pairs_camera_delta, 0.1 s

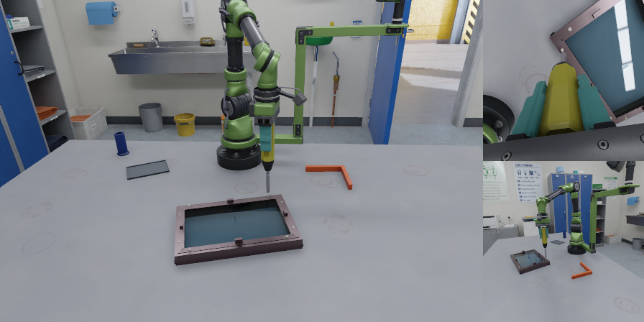R 71 -48 930, 4 89 45, -27 44 -86, 34. Camera 581, -4 -89 -45

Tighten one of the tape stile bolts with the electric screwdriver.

position x=+6 y=+1 z=+1 rotation rx=-0.2 ry=+0.1 rz=-0.2 grip=-33
